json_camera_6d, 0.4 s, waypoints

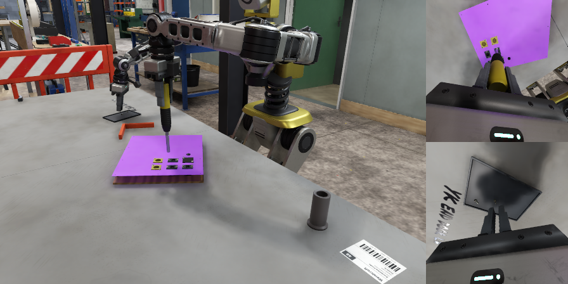R -439 -160 1521, -16 90 40, -6 39 -92, 9. L -141 -121 948, 0 92 39, 46 -35 82, 30. Base. Camera 485, 0 -92 -39
{"right": {"position": [-0.439, -0.160, 1.521], "rotation": [0.985, 0.172, 0.009, -0.060, 0.393, -0.917], "gripper": 0.009}, "left": {"position": [-0.141, -0.121, 0.948], "rotation": [-0.890, -0.181, 0.418, 0.455, -0.347, 0.820], "gripper": 0.030}, "base": [0.000, 0.000, 0.000]}

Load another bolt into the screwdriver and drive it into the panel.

{"right": {"position": [-0.439, -0.159, 1.522], "rotation": [0.985, 0.174, 0.005, -0.064, 0.392, -0.918], "gripper": 0.010}, "left": {"position": [-0.141, -0.123, 0.947], "rotation": [-0.892, -0.179, 0.415, 0.451, -0.348, 0.822], "gripper": 0.020}, "base": [0.000, 0.000, -0.001]}
